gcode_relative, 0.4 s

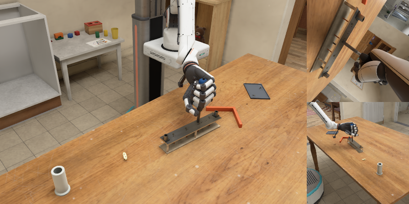R 616 -524 166, 28 -95 -14, 94 30 -16, 0, tips 49 92 145, 30 60 90, 8 56 92, -14 51 85, -31 49 81. Base. Camera 1114 -1167 717, -61 57 -55, 68 73 1

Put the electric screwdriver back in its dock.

G91 G1 X21.8 Y7.9 Z-0.2 A0.2 B-0.2 C14.9 S0.0
M100 (ring) 0.9 0.2 0.2
M100 (little) -0.7 0.1 1.0
